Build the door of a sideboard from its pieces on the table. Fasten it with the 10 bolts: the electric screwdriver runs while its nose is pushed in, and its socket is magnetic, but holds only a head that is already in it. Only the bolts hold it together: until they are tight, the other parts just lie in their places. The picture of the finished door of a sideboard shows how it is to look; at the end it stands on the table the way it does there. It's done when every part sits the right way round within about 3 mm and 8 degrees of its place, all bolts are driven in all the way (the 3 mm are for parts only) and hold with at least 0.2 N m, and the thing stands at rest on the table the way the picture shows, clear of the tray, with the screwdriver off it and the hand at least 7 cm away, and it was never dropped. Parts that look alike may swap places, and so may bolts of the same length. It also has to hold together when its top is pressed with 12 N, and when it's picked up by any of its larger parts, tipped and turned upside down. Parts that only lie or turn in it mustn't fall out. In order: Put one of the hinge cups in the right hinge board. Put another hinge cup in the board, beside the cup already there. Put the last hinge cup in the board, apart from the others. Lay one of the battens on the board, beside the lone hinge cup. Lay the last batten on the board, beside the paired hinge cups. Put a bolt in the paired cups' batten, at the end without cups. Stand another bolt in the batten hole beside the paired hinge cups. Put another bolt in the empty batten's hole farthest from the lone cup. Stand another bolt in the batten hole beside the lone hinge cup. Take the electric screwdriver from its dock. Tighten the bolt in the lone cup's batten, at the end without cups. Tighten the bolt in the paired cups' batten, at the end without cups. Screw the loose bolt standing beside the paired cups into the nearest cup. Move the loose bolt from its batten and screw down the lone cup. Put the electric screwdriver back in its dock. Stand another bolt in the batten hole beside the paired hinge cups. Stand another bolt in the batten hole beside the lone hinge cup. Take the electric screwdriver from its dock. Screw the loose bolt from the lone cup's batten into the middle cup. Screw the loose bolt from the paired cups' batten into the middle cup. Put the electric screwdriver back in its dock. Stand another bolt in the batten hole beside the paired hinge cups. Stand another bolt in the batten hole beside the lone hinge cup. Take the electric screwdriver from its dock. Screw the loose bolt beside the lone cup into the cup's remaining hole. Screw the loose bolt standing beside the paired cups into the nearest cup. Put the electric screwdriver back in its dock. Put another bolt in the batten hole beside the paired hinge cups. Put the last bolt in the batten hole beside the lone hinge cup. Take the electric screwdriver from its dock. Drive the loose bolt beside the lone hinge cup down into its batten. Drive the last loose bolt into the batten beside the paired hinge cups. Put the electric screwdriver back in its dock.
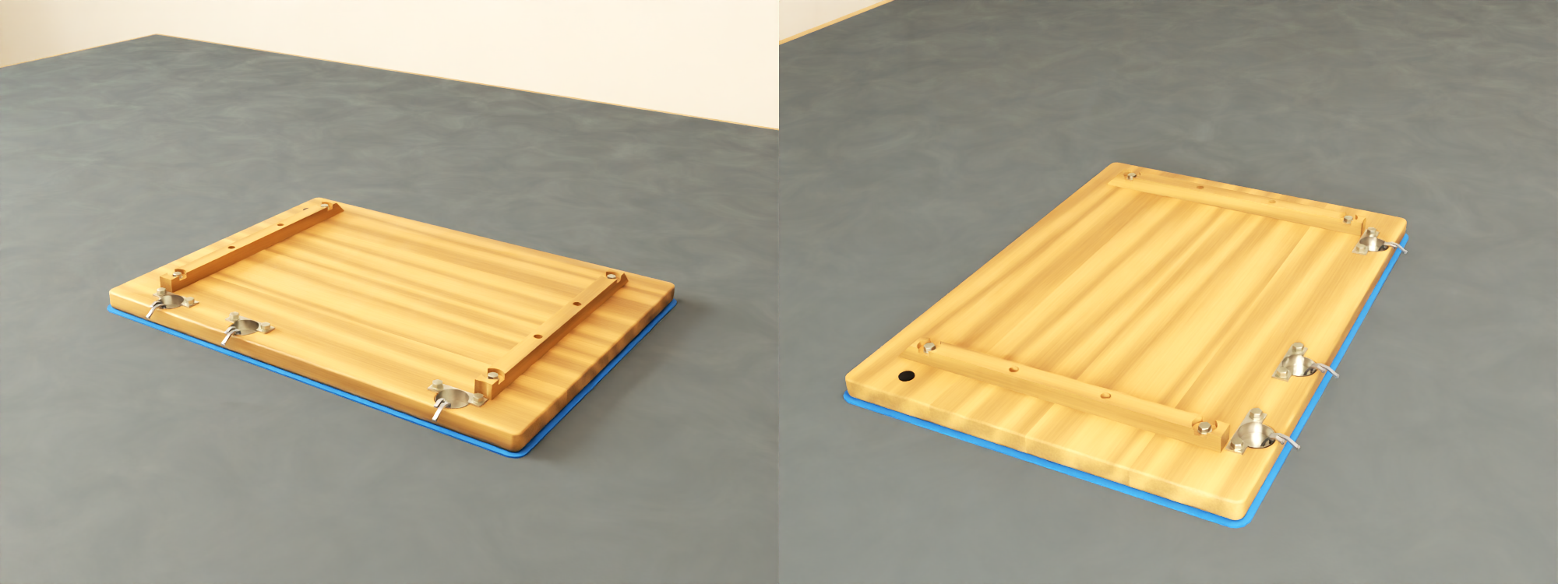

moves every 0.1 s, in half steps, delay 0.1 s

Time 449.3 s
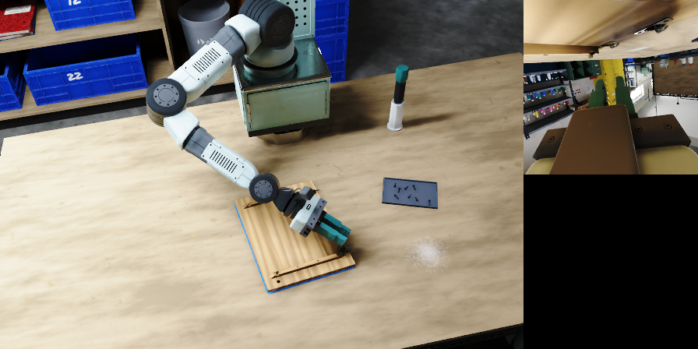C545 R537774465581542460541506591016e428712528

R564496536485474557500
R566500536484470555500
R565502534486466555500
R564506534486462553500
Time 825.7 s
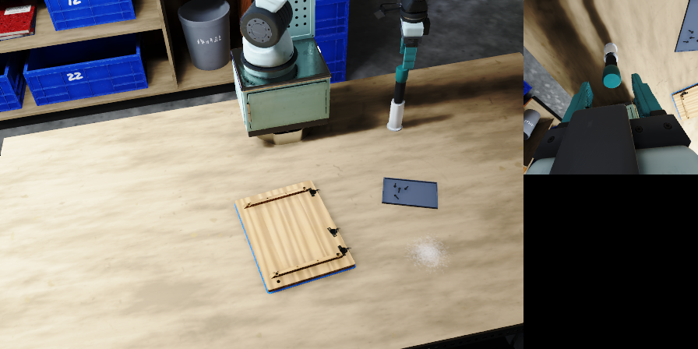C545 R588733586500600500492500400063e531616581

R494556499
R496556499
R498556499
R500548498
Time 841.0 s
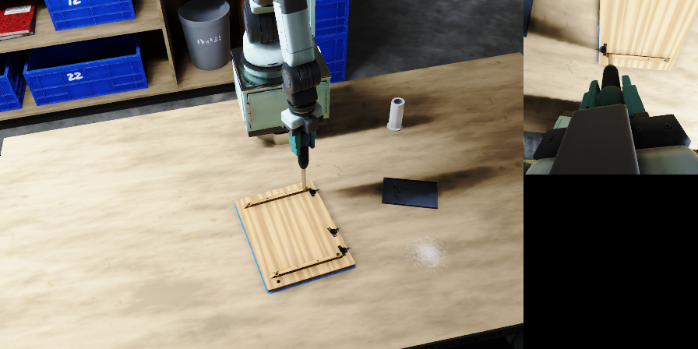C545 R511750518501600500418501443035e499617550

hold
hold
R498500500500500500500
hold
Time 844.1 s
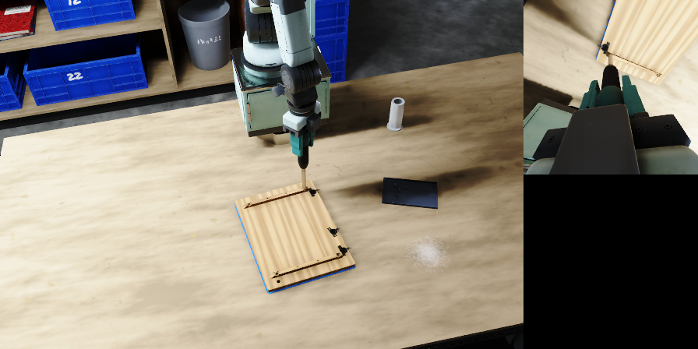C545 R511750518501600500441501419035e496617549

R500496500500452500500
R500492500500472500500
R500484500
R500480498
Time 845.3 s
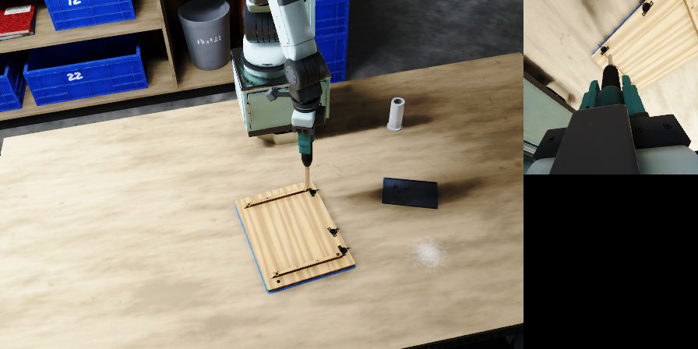C545 R514742511501600501474501403035e492616551

R537502413
R536504418498500500500
R531510429
R527514440
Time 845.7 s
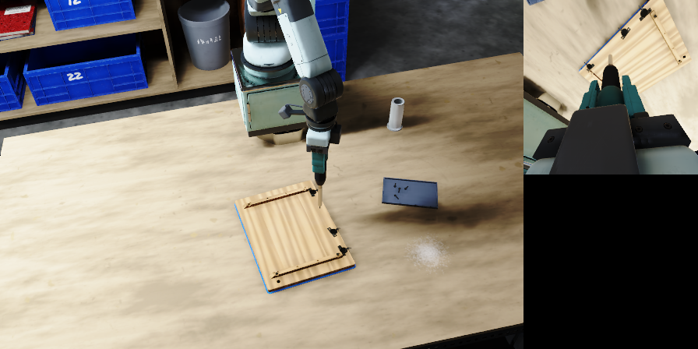C545 R523743491500600500474501403035e496625538

R519520459
R512520474
R505516486
R501508496
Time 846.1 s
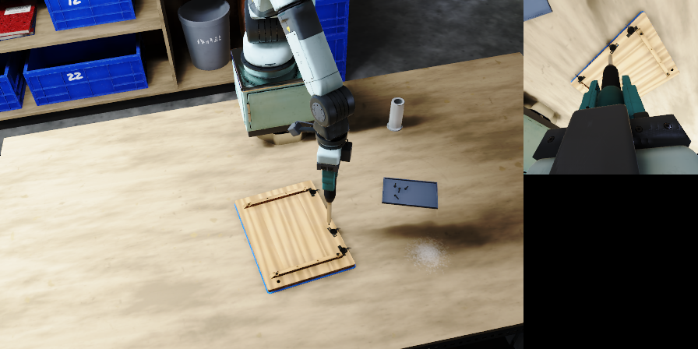C545 R526747484500600500475500403035e497629532

R502502500
hold
hold
hold
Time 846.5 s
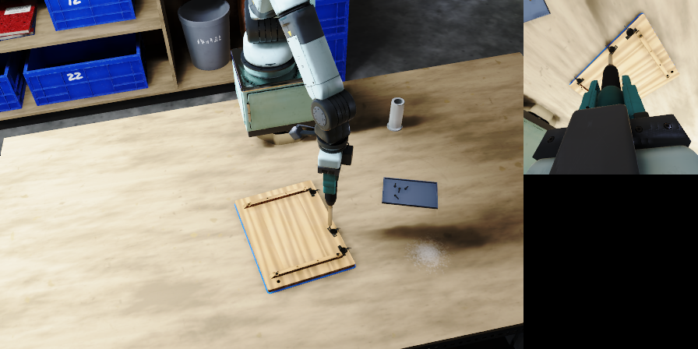C545 R526748483500600500475500403035e498630531

hold
hold
hold
hold
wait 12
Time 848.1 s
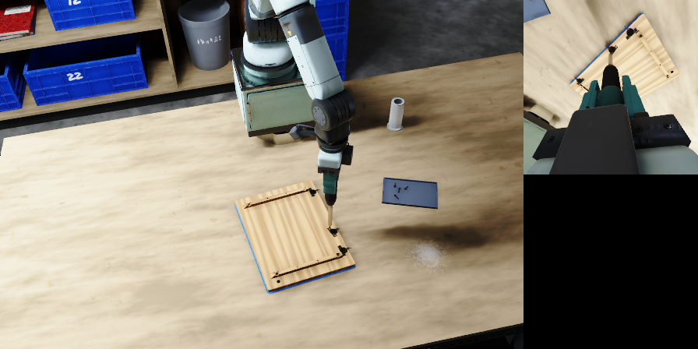C545 R526748483500600500475500403035e498630531

hold
R498500499
R498502499
hold
R500502500
R500504500
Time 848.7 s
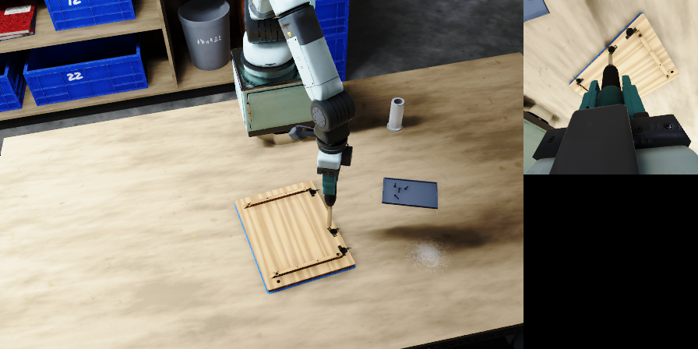C545 R526749483500600500474500403035e498630531

R500504500500500502500
R500502500
R500502500
hold
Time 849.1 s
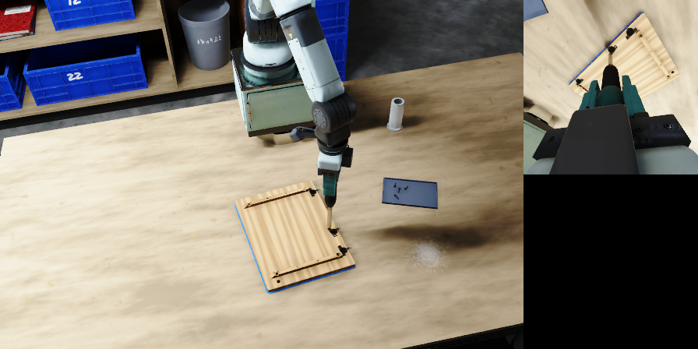C545 R526750483500600500475500403035e498631531

hold
R500500500
hold
R500502500
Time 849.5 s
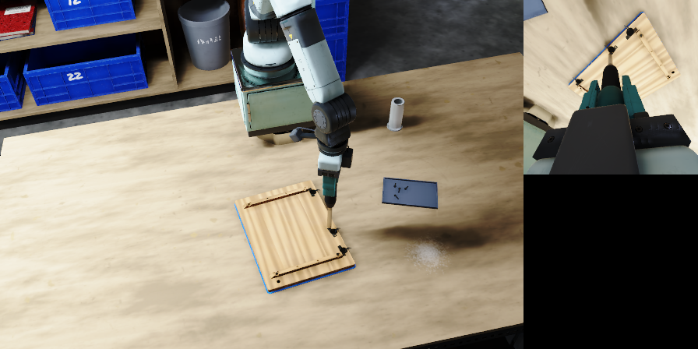C545 R526750483500600500474500403035e498631530

hold
R500502500
hold
R500502500
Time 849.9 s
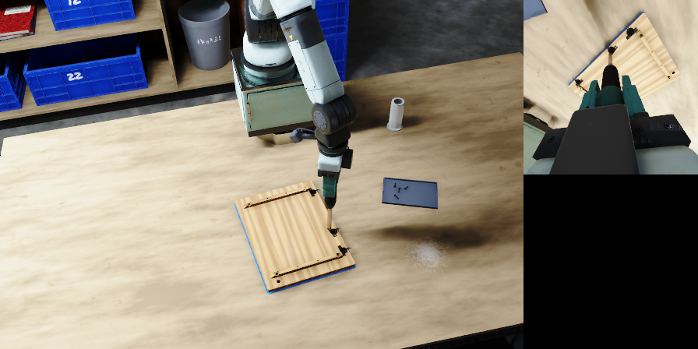C545 R526751483500600500474500403035e499631530

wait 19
R500500502
R502500501
R503500503
R505500503
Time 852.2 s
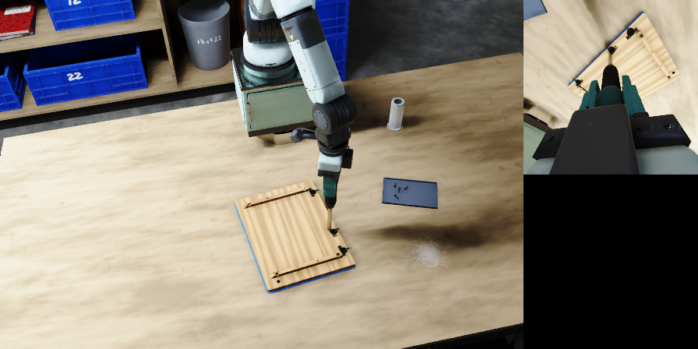C545 R526751483499600500475500403035e499631530

hold
hold
R502500501
hold
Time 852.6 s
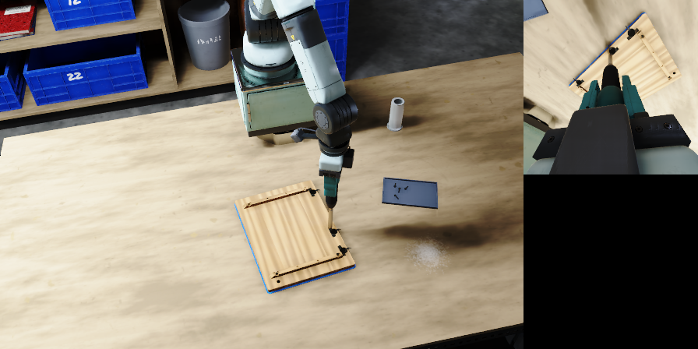C545 R527751484499600500474500403035e499631530

R502500501
hold
R500502500
hold
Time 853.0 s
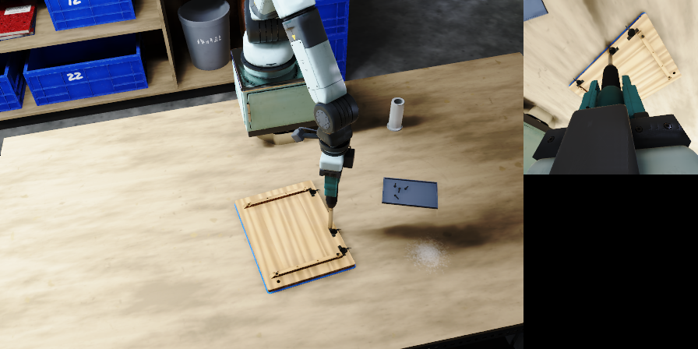C545 R527751484499600500474500403035e500631530

R498500499
hold
R498502499
hold
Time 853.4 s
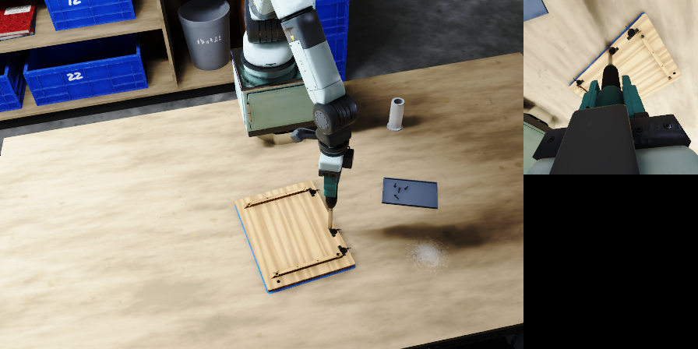C545 R527751483500600500474500403035e499631530

hold
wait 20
R500504500
R500506500
R500508500
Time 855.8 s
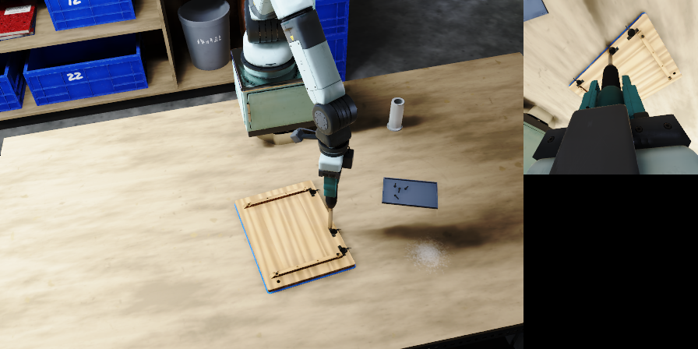C545 R527751483500600500474500403035e499631530

hold
R498506500
R498506500
hold
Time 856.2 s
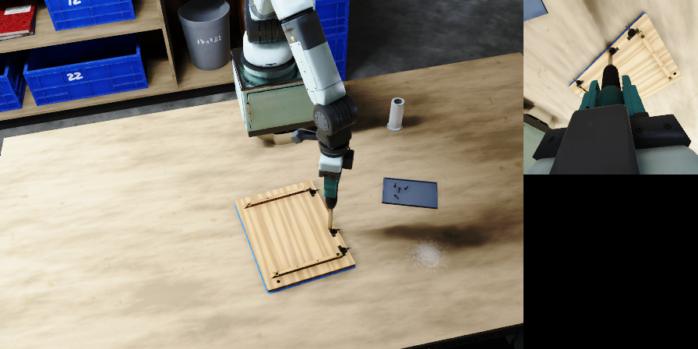C545 R527751483500600500475500403035e499632530

R500508500
hold
hold
R498508500
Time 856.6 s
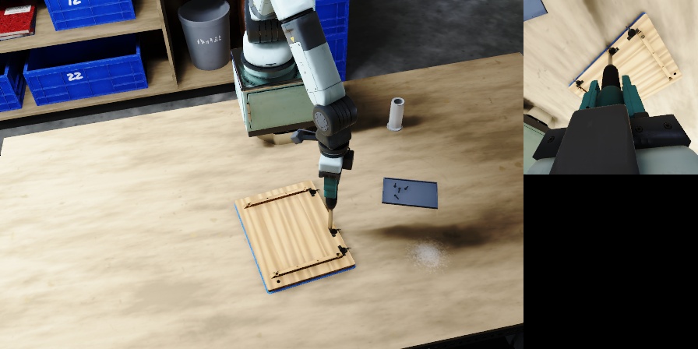C545 R527752483499600500475500403035e499632529

hold
hold
hold
R500508500
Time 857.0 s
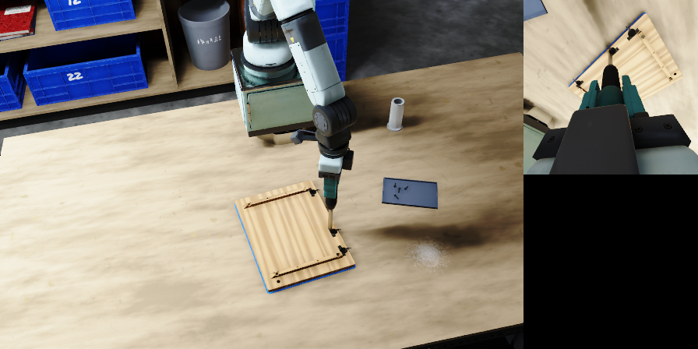C545 R527752483500600500475500403035e499632529

hold
hold
R498508500
hold
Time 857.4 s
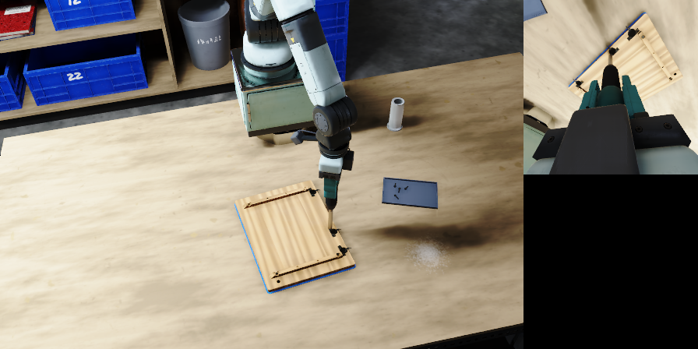C545 R527752483499600500475500403035e499632529

hold
R500508500
hold
hold
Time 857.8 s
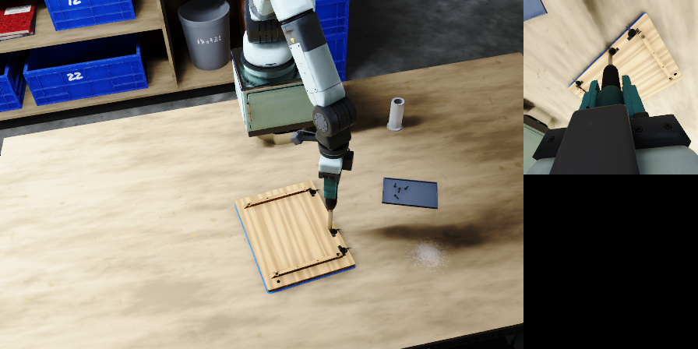C545 R527752483500600500475500403035e499632529

R498508500
hold
hold
R500508500
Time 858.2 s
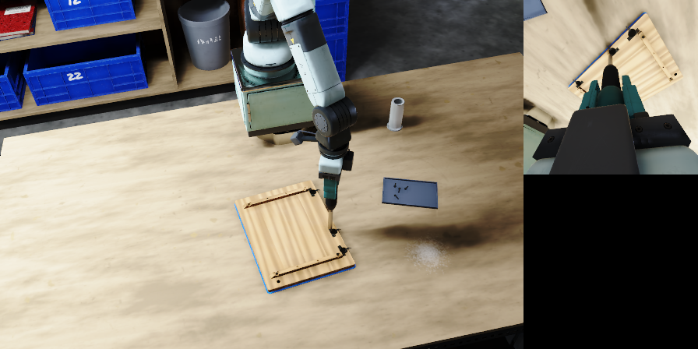C545 R527753483500600500475500403035e499632529

hold
hold
R498508500
hold
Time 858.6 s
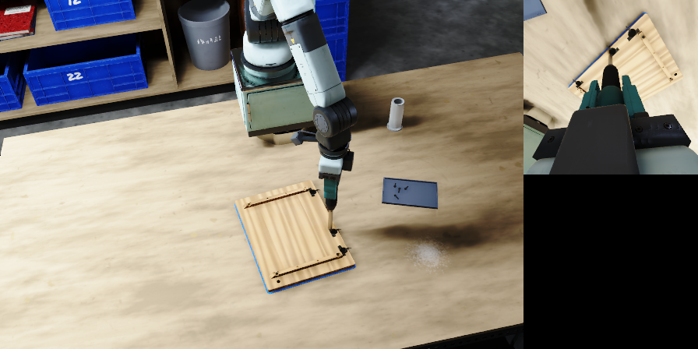C545 R527753483500600500475500403035e499632529

hold
R500508500
hold
hold
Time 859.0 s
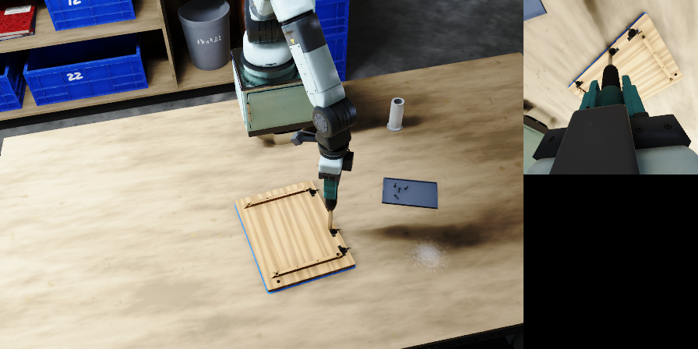C545 R527753483500600500475500403035e499632529

R498508500
hold
hold
R500508500
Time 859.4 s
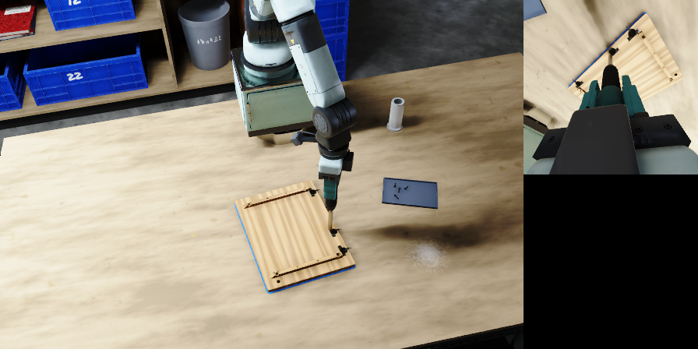C545 R527753483500600500475500403035e499632529

hold
hold
hold
R498508500
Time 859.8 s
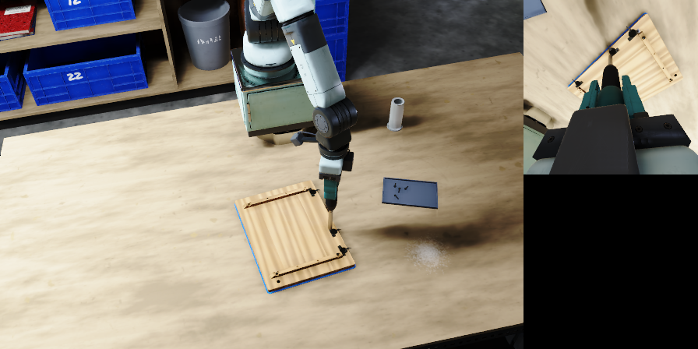C545 R527753483500600500476500403035e499633529

hold
hold
hold
Re510502500
hold
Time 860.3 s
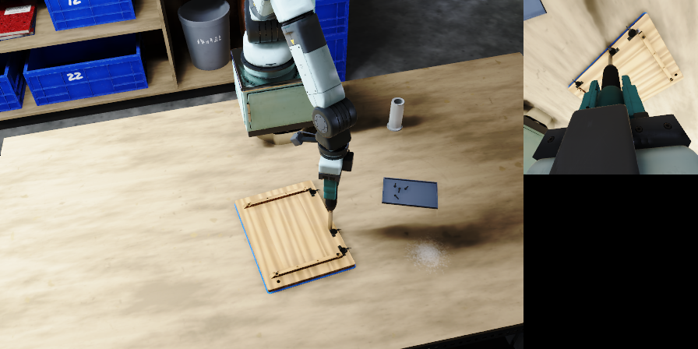C545 R527753483500600500475500403035e499632529

hold
hold
hold
hold
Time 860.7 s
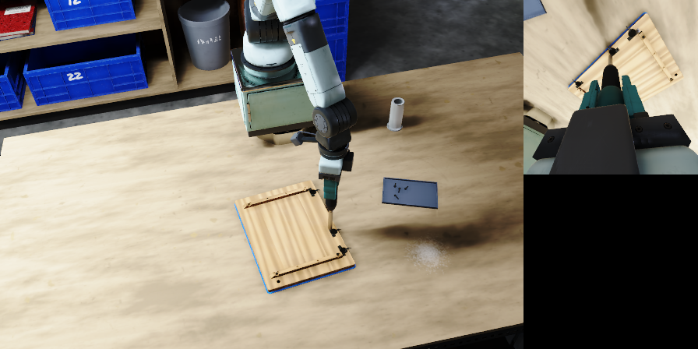C545 R527753483500600500475500403035e500632529

hold
hold
hold
hold
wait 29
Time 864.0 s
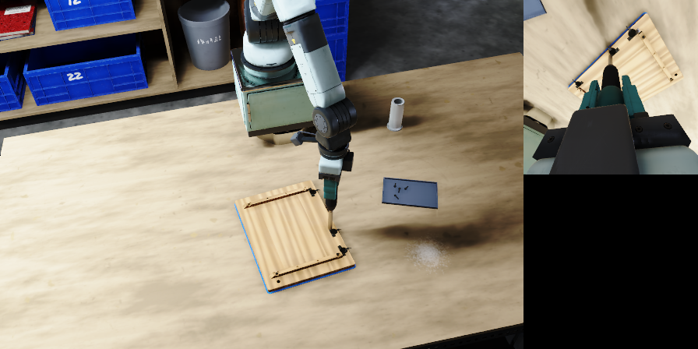C545 R527753483500600500475500403035e500632529

hold
hold
hold
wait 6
R500504500
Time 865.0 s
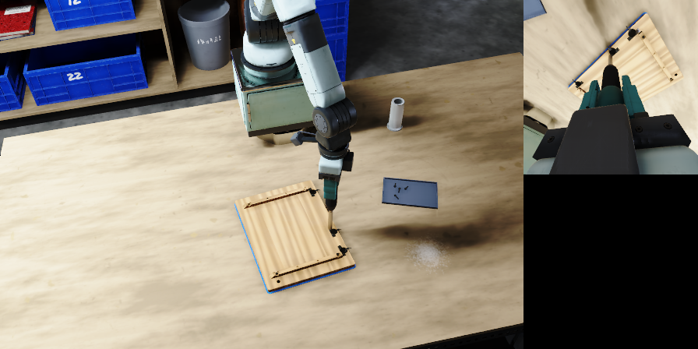C545 R527753483500600500475500403035e500632529

R500498500
R498494500500500500500
R498492500
R498490500
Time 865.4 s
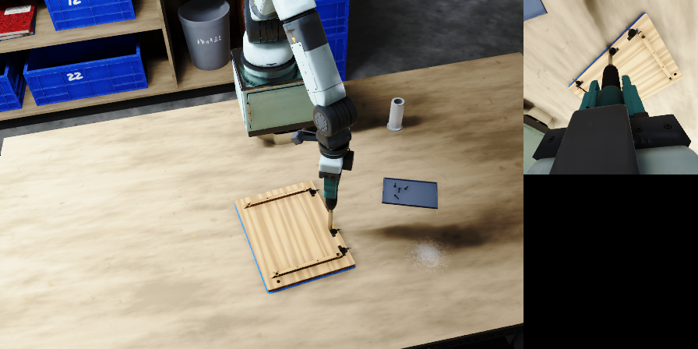C545 R527752483500600500475500403035e500632530

R500486500
R501480498
R503478495500502500500
R502476491500512500500
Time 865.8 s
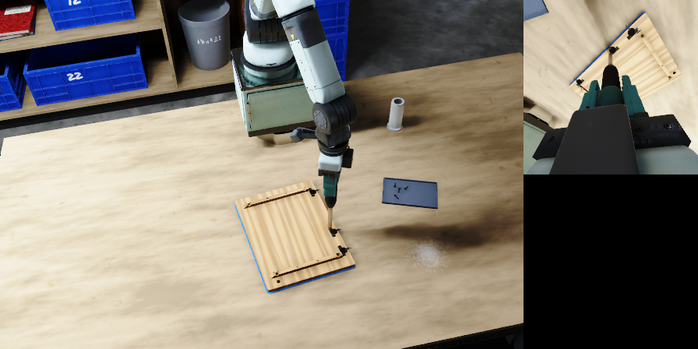C545 R527750483500600500475500403035e500631531

R502478489500526500500
R503480485500540500500
R503482479500554500500
R504484474500560500500
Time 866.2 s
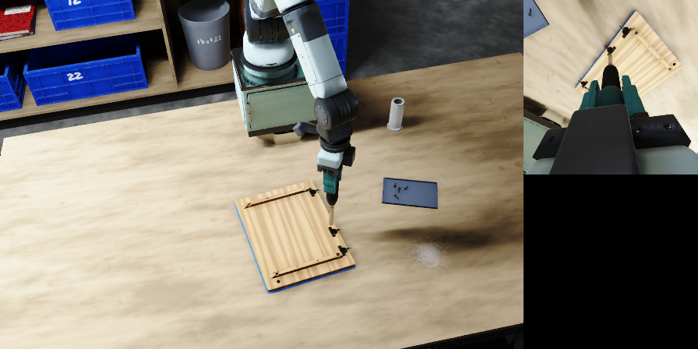C545 R527746481500600501458500409035e501629532

R502488475500562500500
R502492473500564500500
R502494473500564500500
R504496472498566500500
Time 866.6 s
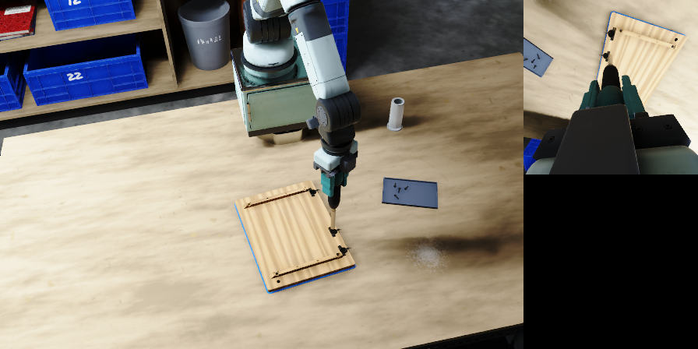C545 R528743476500600501423500437035e504630532

R504496472498564500500
R504500472500564500500
R505502470500566498500
R506504472500562500500
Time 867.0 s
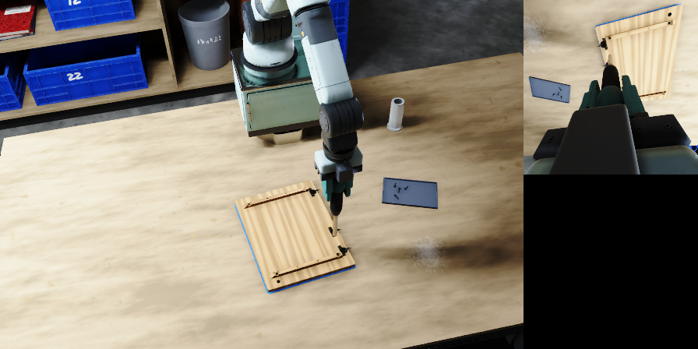C545 R528743470500600500402500479035e509633530

R504504472500558500500
R503506477500552500500
R501508479498546500500
R504510483498536500500
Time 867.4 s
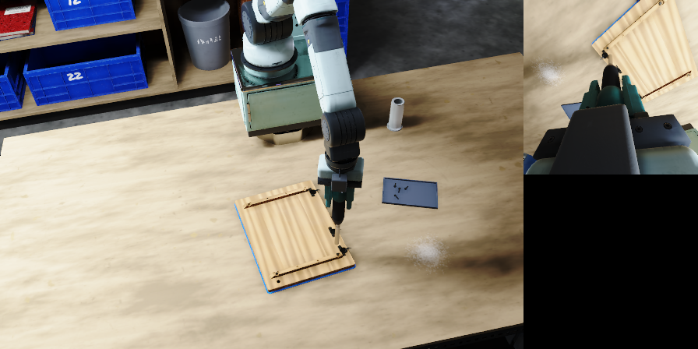C545 R529744464500600501403500522035e513637528

R505512485500524500500
R503512487500514500500
R501510494
R499506496
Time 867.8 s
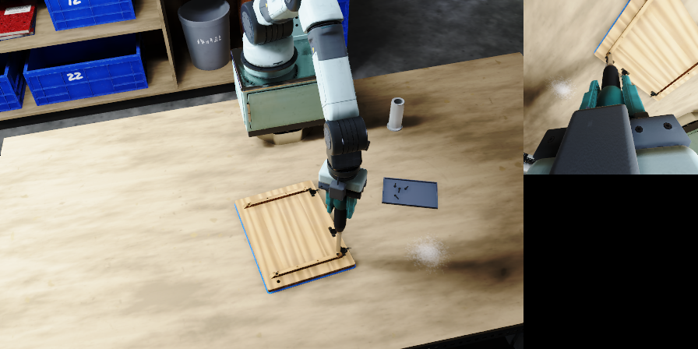C545 R530747461500600500409500541035e516640526

hold
hold
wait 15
R500500500
R500502502
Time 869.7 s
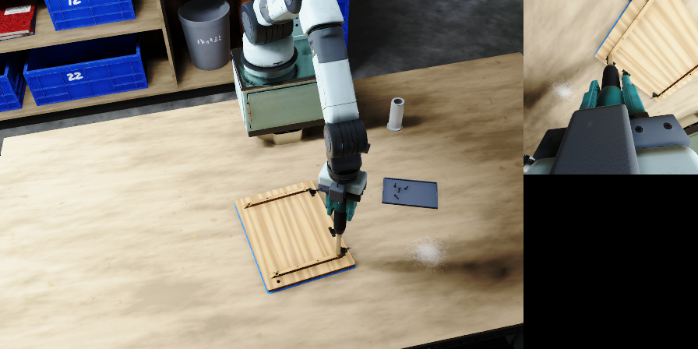C545 R530748461500600500409500542035e516641525

R500502502
R500502500
R500504500
R500504500
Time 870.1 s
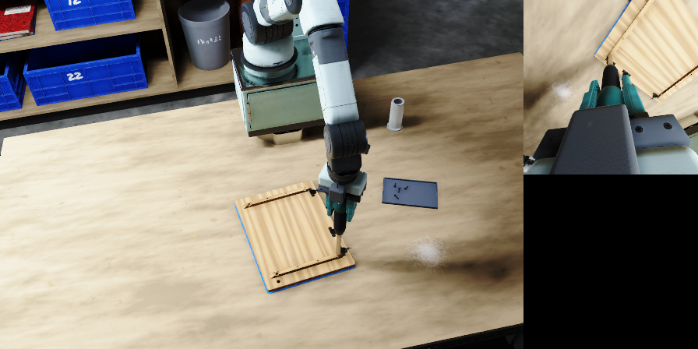C545 R530749461500600500409500542035e516641525

hold
R500502500500496500500
R500502500500482500500
R500502500500468500500
